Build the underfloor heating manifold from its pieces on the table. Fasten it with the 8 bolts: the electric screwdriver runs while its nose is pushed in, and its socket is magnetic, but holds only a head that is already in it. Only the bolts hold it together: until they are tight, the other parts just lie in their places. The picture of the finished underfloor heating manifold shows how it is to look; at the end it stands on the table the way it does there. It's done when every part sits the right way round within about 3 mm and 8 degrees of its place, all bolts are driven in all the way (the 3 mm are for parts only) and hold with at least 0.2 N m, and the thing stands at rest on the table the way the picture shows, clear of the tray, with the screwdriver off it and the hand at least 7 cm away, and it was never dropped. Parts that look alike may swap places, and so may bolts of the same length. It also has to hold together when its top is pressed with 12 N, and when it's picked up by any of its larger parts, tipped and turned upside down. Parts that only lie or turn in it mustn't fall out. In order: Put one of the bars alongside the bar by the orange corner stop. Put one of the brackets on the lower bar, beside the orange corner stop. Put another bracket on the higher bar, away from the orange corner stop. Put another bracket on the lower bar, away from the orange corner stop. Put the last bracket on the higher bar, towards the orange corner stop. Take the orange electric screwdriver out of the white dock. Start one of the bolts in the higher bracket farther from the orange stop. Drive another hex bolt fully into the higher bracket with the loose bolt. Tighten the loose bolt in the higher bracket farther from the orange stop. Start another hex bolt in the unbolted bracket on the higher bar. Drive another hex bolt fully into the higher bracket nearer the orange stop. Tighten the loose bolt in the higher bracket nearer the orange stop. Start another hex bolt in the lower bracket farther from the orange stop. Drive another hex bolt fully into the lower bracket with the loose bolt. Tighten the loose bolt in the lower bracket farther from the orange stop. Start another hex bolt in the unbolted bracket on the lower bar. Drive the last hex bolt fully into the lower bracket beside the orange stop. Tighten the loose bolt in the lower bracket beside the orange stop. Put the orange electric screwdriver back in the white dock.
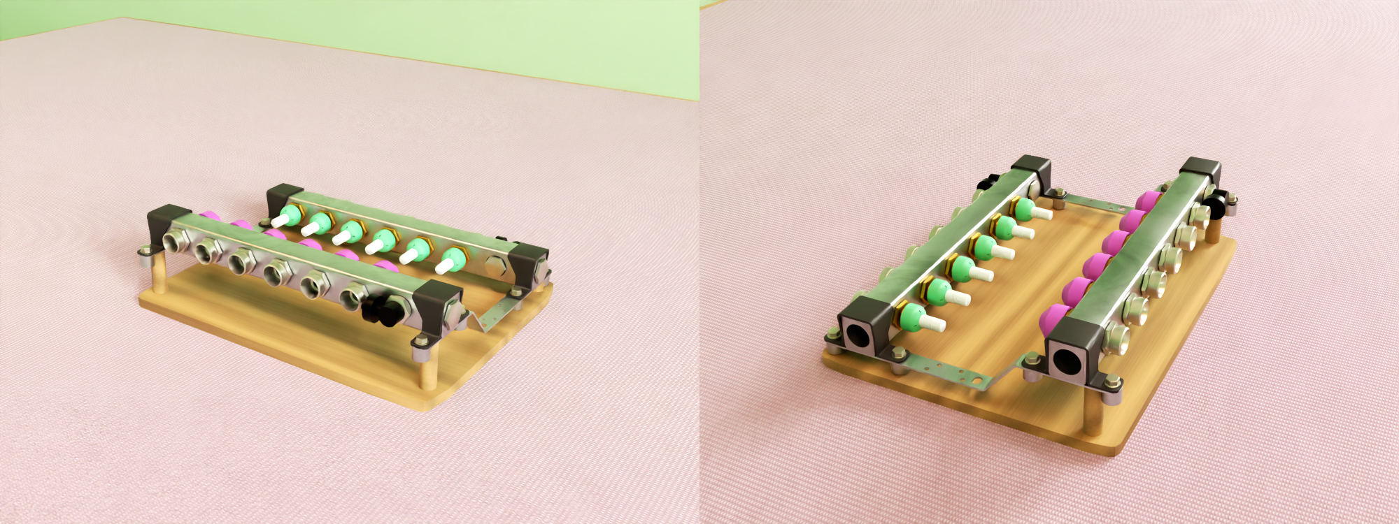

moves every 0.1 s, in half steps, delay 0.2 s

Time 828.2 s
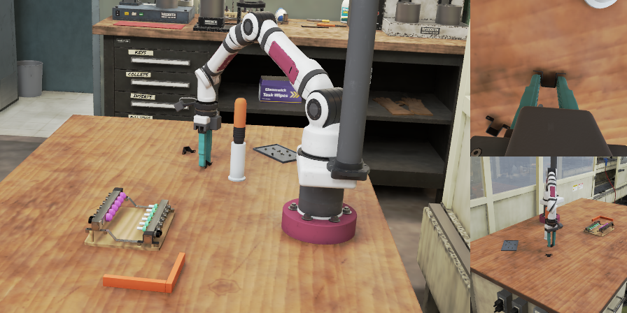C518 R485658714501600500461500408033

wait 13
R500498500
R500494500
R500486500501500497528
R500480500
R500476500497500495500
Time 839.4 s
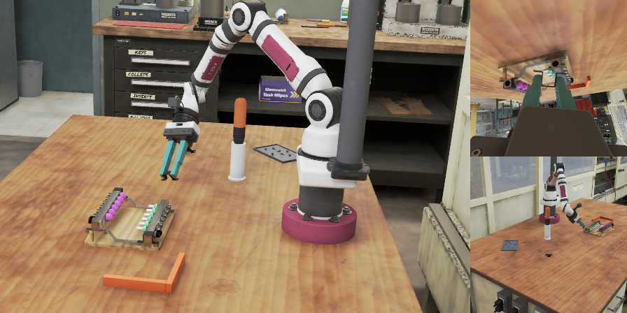C518 R465641636483562423594486468019

R500518458488478519500
R500516477495488510500
R499510491
R499506498
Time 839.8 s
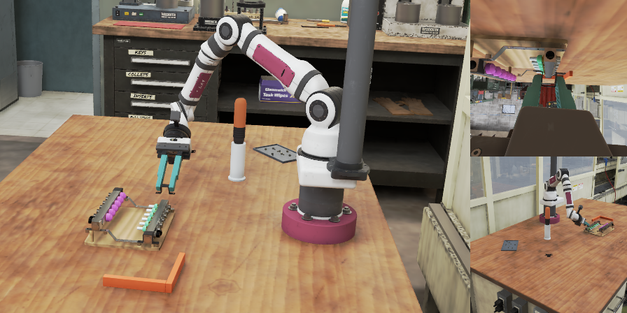C518 R464644624491551414599500489019

R500502500500500500500
hold
hold
hold
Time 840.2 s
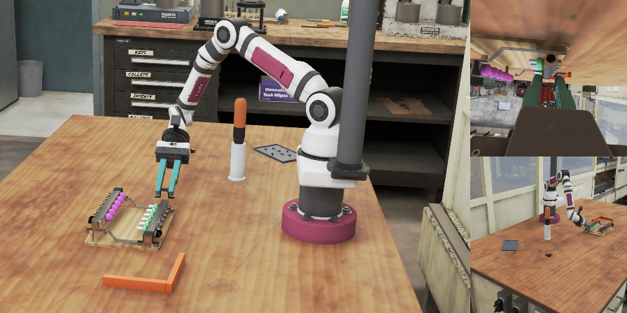C518 R464645623492550414600500491019

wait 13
R500502500
R500504500
R501508502
R501510502
R500512500
R500514500
